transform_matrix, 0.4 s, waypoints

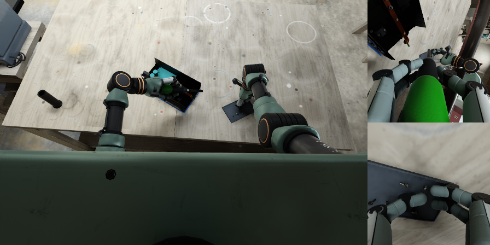R 541 -300 12, -2 -14 -99, 74 -67 8, 5, tips 0 -11 129, 12 11 131, -12 10 131. L 508 35 187, 28 -79 -55, 29 -48 83, 20, tips 0 19 145, 12 -17 146, -12 -19 146. Base. Camera 111 0 830, 36 0 -93, 1 -100 0
right matrix: 0.669 0.742 -0.024 0.541 0.733 -0.665 -0.141 -0.300 -0.120 0.076 -0.990 0.012; gripper: 0.005; thumb: 0.000 -0.011 0.129; index: 0.012 0.011 0.131; middle: -0.012 0.010 0.131
left matrix: 0.917 0.287 0.277 0.508 0.388 -0.479 -0.788 0.035 -0.093 0.830 -0.550 0.187; gripper: 0.020; thumb: 0.000 0.019 0.145; index: 0.012 -0.017 0.146; middle: -0.012 -0.019 0.146
base: 0.000 0.000 0.000

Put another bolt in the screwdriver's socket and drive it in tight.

right matrix: 0.670 0.742 -0.019 0.543 0.734 -0.666 -0.132 -0.301 -0.111 0.074 -0.991 0.007; thumb: 0.000 -0.012 0.130; middle: -0.012 0.011 0.131
left matrix: 0.917 0.288 0.275 0.507 0.387 -0.487 -0.783 0.034 -0.092 0.825 -0.558 0.188; gripper: 0.005; thumb: 0.000 -0.012 0.129; index: 0.012 0.009 0.134; middle: -0.012 0.007 0.134
